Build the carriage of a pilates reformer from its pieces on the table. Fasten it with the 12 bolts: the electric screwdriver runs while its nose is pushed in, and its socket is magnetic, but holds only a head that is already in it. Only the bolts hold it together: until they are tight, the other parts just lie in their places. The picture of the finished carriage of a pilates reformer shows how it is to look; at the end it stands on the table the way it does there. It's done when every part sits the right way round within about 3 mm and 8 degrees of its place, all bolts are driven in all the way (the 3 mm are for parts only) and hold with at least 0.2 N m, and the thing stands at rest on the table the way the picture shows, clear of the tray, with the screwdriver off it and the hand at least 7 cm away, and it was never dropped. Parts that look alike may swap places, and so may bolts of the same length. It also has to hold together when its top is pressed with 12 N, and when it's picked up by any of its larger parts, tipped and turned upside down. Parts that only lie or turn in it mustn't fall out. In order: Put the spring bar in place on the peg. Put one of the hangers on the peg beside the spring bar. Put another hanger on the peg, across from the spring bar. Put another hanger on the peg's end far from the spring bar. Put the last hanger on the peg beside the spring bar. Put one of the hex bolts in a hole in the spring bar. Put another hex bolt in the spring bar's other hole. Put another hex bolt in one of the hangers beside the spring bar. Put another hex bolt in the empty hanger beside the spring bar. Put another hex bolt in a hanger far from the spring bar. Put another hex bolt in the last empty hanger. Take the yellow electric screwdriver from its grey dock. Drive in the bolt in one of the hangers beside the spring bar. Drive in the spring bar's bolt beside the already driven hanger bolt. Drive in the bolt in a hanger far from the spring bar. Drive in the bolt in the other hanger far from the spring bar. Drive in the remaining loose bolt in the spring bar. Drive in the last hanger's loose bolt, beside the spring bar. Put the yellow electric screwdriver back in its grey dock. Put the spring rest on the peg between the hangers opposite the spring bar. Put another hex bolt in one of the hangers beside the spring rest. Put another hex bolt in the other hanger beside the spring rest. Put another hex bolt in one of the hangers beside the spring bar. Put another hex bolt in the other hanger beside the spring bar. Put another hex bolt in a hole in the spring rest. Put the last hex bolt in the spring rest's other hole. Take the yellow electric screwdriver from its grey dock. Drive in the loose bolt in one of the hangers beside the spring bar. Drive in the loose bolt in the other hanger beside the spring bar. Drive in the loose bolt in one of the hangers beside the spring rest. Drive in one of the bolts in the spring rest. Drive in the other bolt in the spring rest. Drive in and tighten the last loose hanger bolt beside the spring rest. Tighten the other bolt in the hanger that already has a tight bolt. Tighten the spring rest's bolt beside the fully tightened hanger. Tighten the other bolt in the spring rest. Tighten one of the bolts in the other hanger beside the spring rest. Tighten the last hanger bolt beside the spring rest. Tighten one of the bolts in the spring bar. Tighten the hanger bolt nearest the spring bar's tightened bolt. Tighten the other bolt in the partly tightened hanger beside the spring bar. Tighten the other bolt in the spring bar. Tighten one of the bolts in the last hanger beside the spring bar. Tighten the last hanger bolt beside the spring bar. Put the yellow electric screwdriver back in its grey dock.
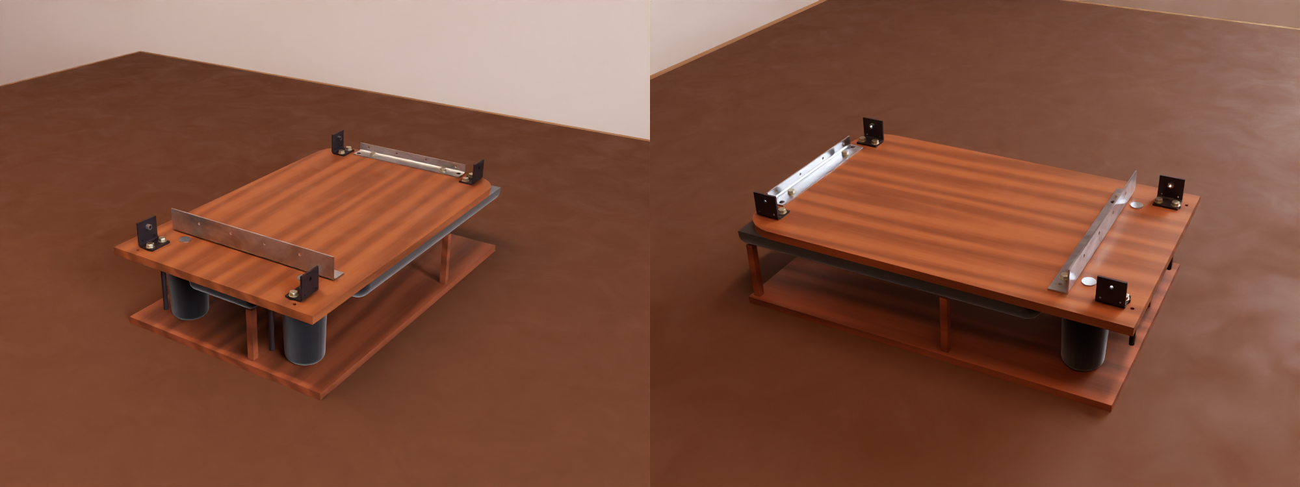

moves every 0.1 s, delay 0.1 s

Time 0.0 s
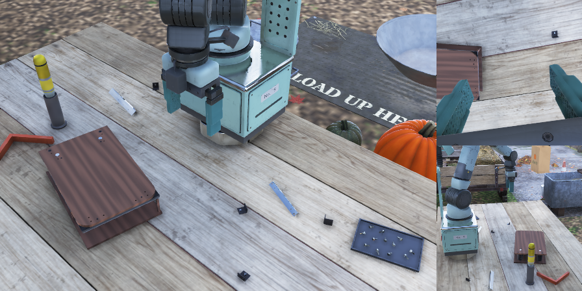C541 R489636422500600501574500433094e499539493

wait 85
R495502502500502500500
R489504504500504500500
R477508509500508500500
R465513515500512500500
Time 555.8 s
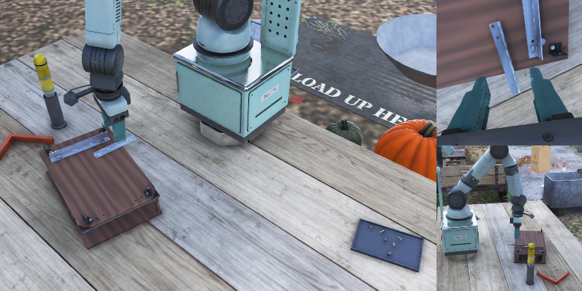C541 R433688477495599509446489583050e454554496

R493498500493500495500
R497499500
hold
hold
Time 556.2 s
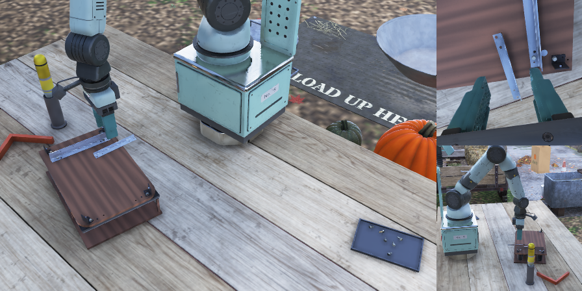C541 R430687477502600498445503583050e447555509

hold
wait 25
R501500500500503500500
R501500499500508500500
R501501499500516500500
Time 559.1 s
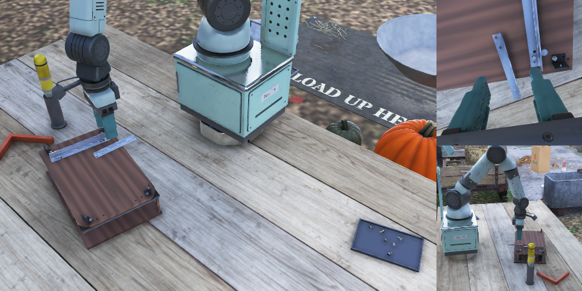C541 R430687477502600498447503585050e447555509

R501502500501526499500
R501503501501533499500
R500504501501537499500
R501504501501540500462
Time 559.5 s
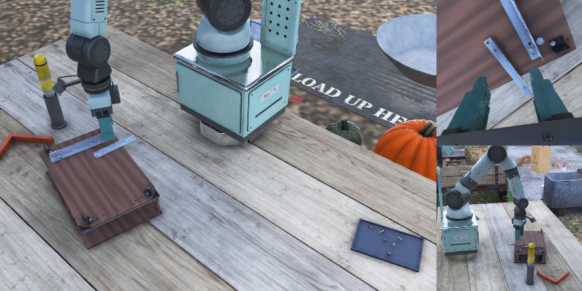C541 R430688477502600498483503599050e448555506

R501504501501540500500
R501503501501539500500
R500503502501539499500
R500503501501539499500
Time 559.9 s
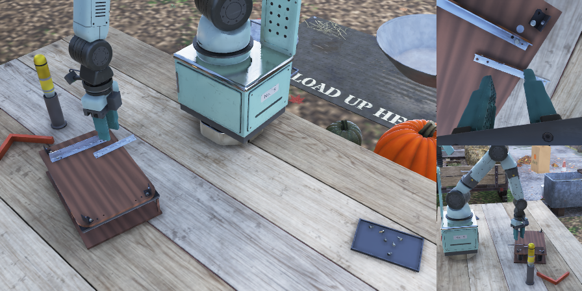C541 R431689477501600498539501592029e451555501

R501504501501539500500
R501504501501539500500e507502484
R501504501501539500500
R500503501501540500500
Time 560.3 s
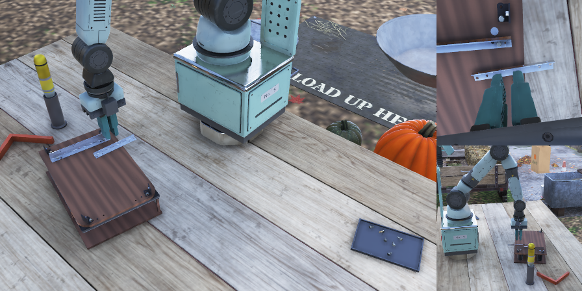C541 R431691477501600499582500557012e453555496

R501504501501539500500
R501504501500539500500
R501504501500540500500
R500503501501540500500
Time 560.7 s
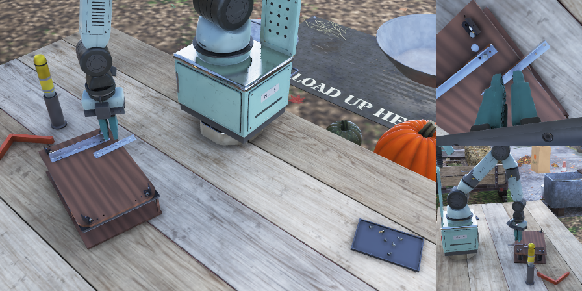C541 R431692478500600499600500504012e455556491

R501504501501540499500
R501504501500539500500
R500504501500539500500
R500506501500535500500
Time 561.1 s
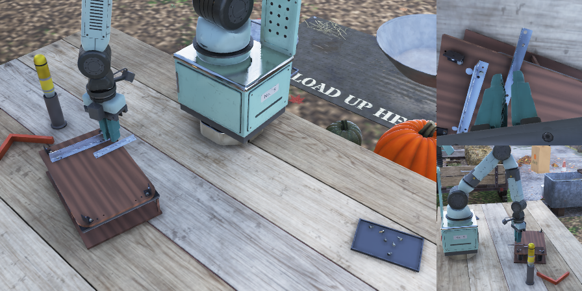C541 R431694478501600500586500449012e456558487

R500509500500528500500
R501512501501519500500
R501512501501510500500
R500510500
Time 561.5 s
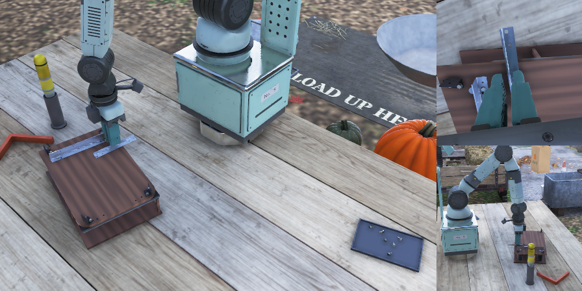C541 R432698478501600501563500422012e455560484

R499506500
R500503500
hold
hold
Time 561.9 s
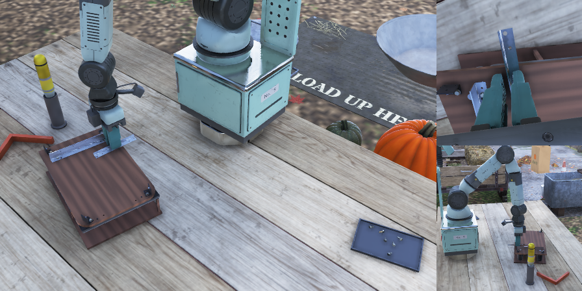C541 R432700478501600501562500421012e453563483

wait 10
R500500500500500500488
hold
hold
hold
hold
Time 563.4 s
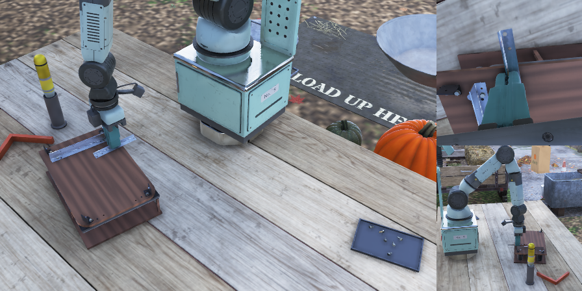C541 R432700478501600501562500422001e453563483

R500497500
R500493499
R500486499
R500479499500498500500
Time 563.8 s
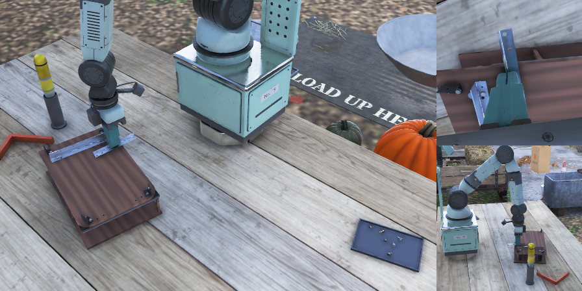C541 R432699478501600501562500422000e454562483

R501469496500490500500e528479502
R502463493500481500500
R502457489500471500500
R502454488500464500500
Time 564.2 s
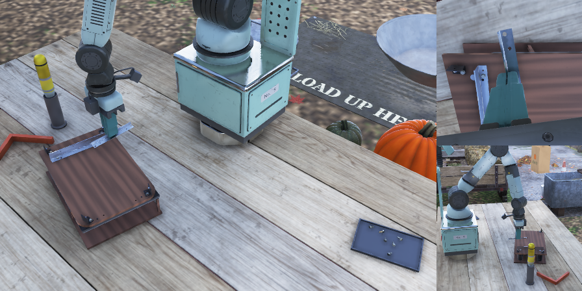C541 R432687477500600501572500431000e464554484

R503452487500461500500
R503451486500460500500
R504454484500460500500
R505458481500460500500
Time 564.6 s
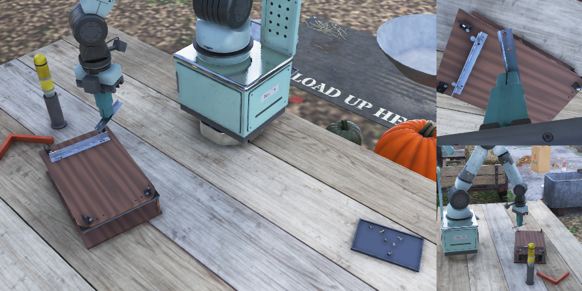C541 R433668471500600500597500477000e477543494

R507467474500460500500e515492509
R508477466500459500500
R510488458500460500500
R511495452500459500500
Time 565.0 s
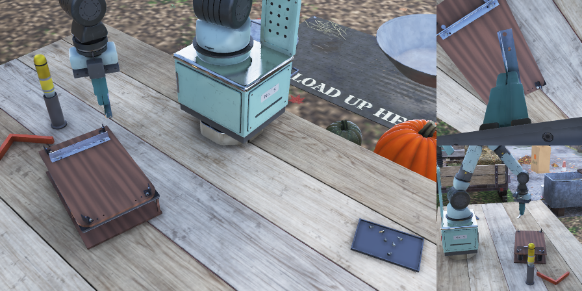C541 R436654461500600500594500534000e483540499

R512500451500459500500
R512504453500460500500
R510512458500460500500
R508522465500460500500
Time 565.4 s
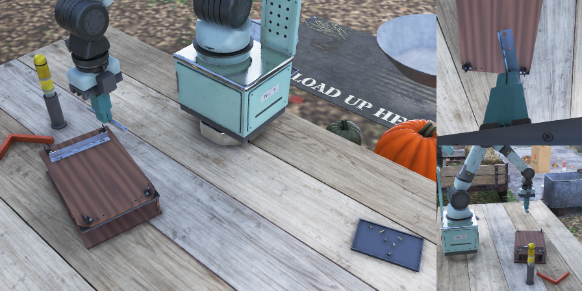C541 R441653442500600500560500580000e481543492

R505533472500460500500
R504542479499460500500
R504548483499460500500
R504549485499460500500
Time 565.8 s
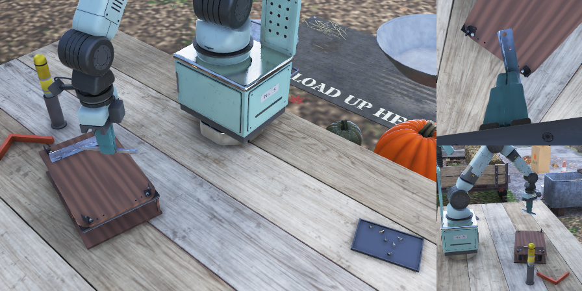C541 R443665430500600501507499600000e473551481

R504546486500462500500
R503540489500468500500
R502530492499477500500e491519485
R501518495499487501500
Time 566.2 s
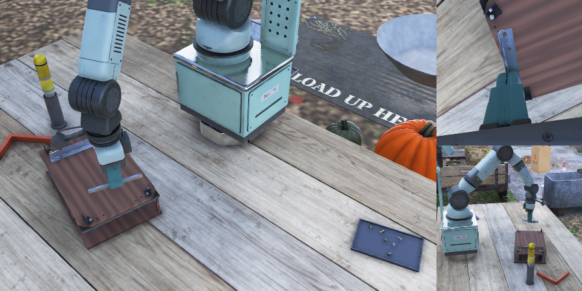C541 R445684425500600501456499590000e464563473

R501509497499494501500
hold
hold
hold
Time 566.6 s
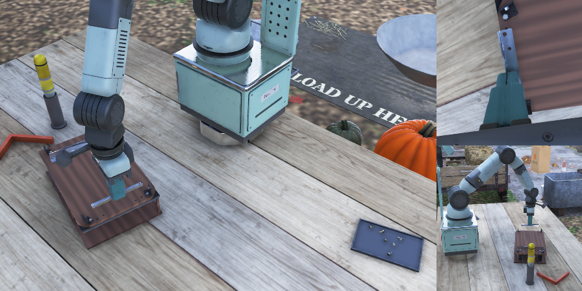C541 R445689423499600499445500583000e464566470

hold
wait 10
R500503500
R500508500501500500500
R500514500501500501500
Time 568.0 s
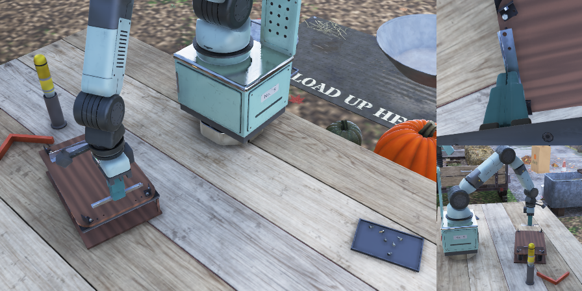C541 R445690423499600499445500584000e464566470

R500517500
R500517500
R499515500
R500512500
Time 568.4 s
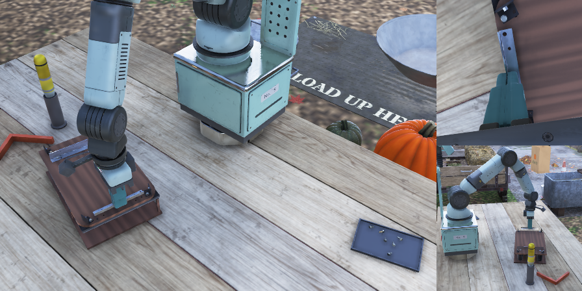C541 R445697423499600500445499584000e463570466

R500508500
R500504499
R500502500
R500501500
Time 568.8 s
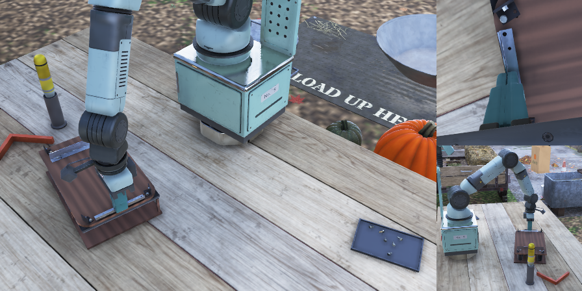C541 R445700423498600500445499584000e462572465

R500502501
hold
R500501500
hold
R500501500
hold
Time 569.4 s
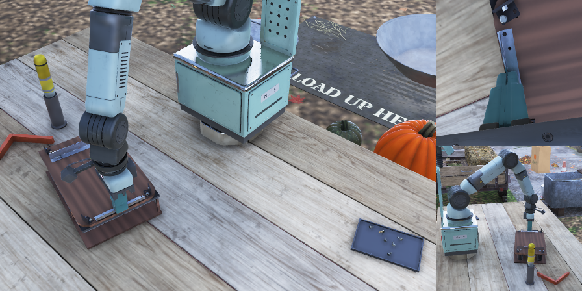C541 R445700423499600500445499584000e462573464

hold
hold
hold
Re479505511
hold
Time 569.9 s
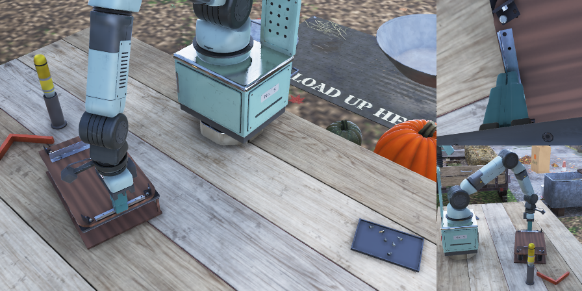C541 R445700423498600500445499584000e462573464

R500501500500500500500
hold
hold
hold
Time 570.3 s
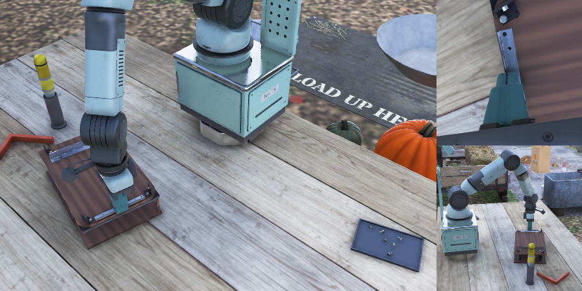C541 R445700423498600501445498584000e457574467

hold
hold
hold
hold
hold
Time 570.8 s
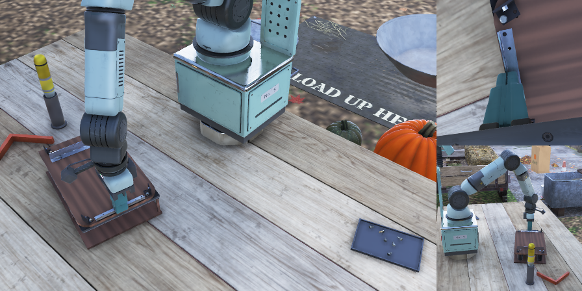C541 R445700423498600501445498584000e457574467

hold
hold
hold
hold
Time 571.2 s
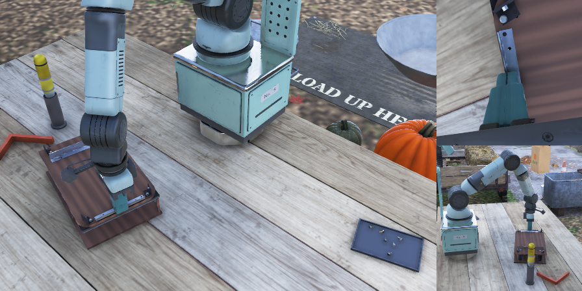C541 R445700423498600501445498584000e457574467

hold
hold
hold
hold
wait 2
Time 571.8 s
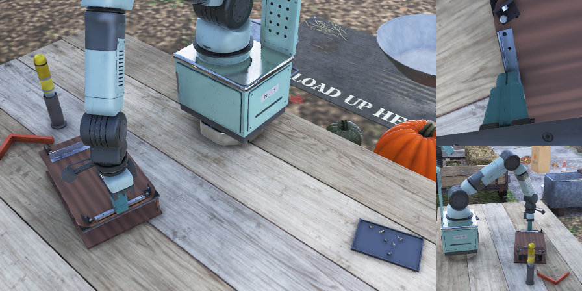C541 R445700423498600501445498584000e457574467

hold
hold
hold
hold
hold
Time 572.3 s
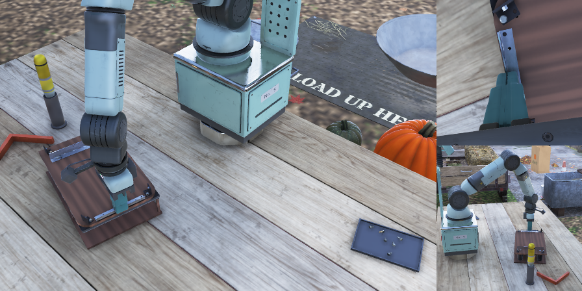C541 R445700423498600501445498584000e457574467

hold
R500501500500500500514
R500501500500500500509
hold
hold
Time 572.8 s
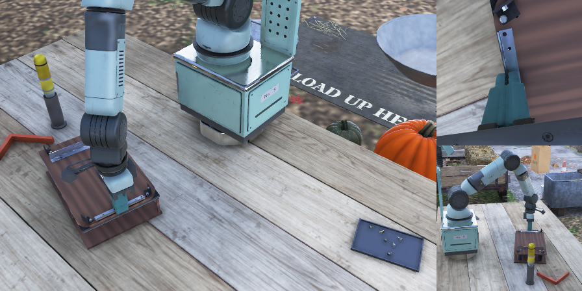C541 R445700423498600501445498584010e457574467

hold
R500498500
R500495500
R503491498
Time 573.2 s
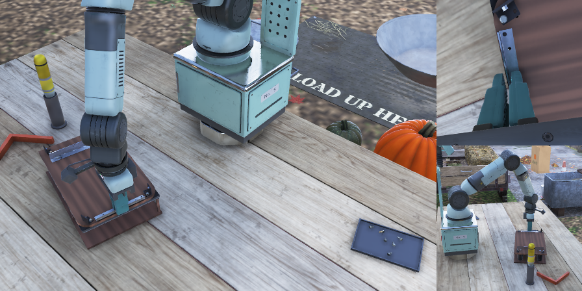C541 R445700423498600501445498584009e457574467

R507488495
R518488489501500498500
R531492483502500497505
R543496479502500496500
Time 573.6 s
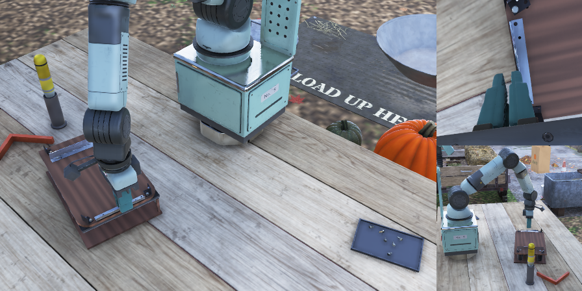C541 R450696420500600501445499584009e459571468

R548499477502500496500
R550500476502500496500
R551501476503500496500
R552502477503500496500
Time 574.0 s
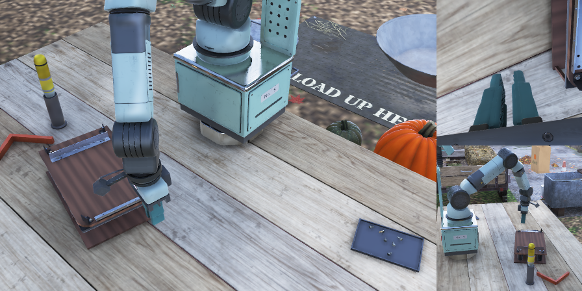C541 R469695411505600505445499584014e466573462

R550504480503500496500
R552505482502500496500
R551504485502500496500
R552503487502500496500
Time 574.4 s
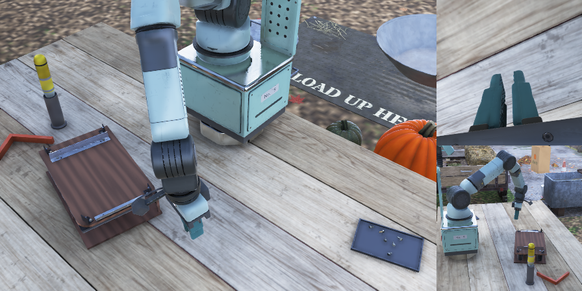C541 R490697403510599509445499584014e474578454

R552503488502500496500
R553504489502500496500e526512486
R553504491502500496500
R554504493502500496500
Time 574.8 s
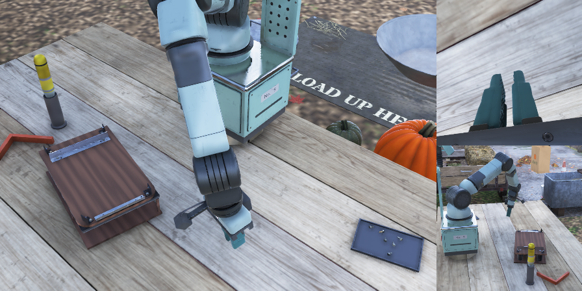C541 R512698398516598512445499583014e484583448

R554505495502500496500
R555505496502500496500
R554506497503500496500
R555506499503500496500
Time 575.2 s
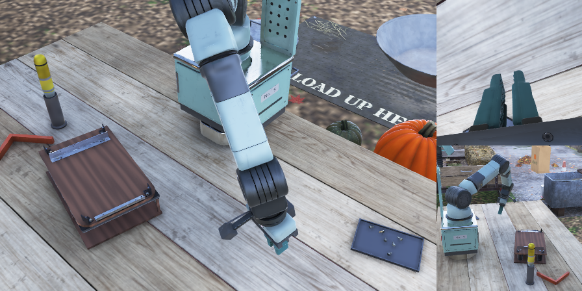C541 R534700396521597515445499583014e494589444

R557508500502500495500
R555508502502500496500
R554509504502500496500
R555508506502500496500
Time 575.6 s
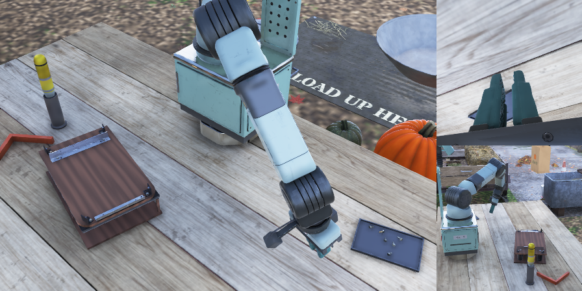C541 R557703397526595519445499583014e505596440

R552509508502500496500
R553509510502500496500
R551508510502500496500
R550509511502500495500
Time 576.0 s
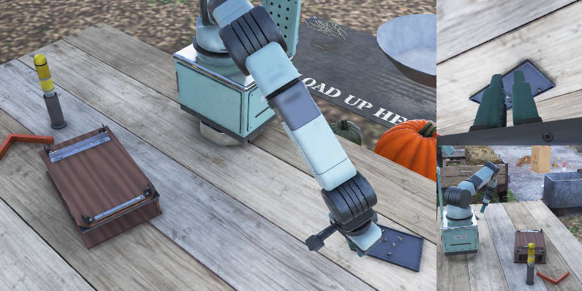C541 R578707400531593522445499583014e517604439

R546511511502500496500
R535510509502500497500
R523508506
R510505502
